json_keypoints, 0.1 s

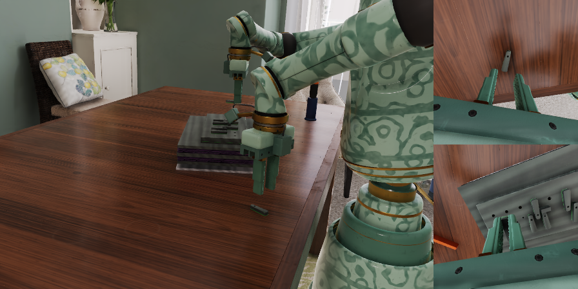R 468 31 145, 0 -1 -100, -24 97 -1, 11. L 270 429 62, 0 0 -100, -41 -91 0, 28. Base. Camera 99 1163 391, 34 -89 -31, -93 -37 4
{"right": {"points": [468.2, 31.5, 265.3, 471.3, 15.7, 145.4, 464.1, 45.5, 145.2]}, "left": {"points": [270.5, 428.4, 182.4, 260.1, 407.4, 62.3, 279.8, 450.7, 62.5]}, "base": [0.0, 0.0, 0.000]}

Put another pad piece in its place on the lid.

{"right": {"points": [460.4, 55.4, 250.6, 463.0, 45.9, 130.6, 456.8, 64.9, 130.7]}, "left": {"points": [270.5, 428.6, 182.2, 260.2, 407.4, 62.2, 279.9, 450.7, 62.3]}}
